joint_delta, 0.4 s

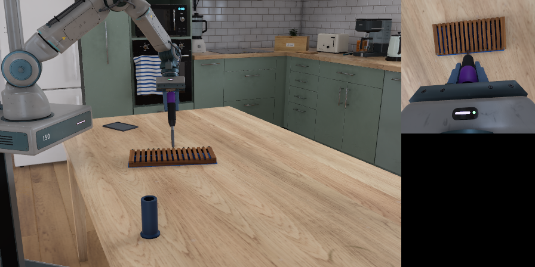R joints -34 48 29 93 -46 68 -29, 429 363 169, 17 -38 -91, -92 -39 0, 32. Torso joints 564. Base. Camera 990 -1156 513, -27 93 -27, 96 28 0

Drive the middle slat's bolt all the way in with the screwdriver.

R555473521538517445470490
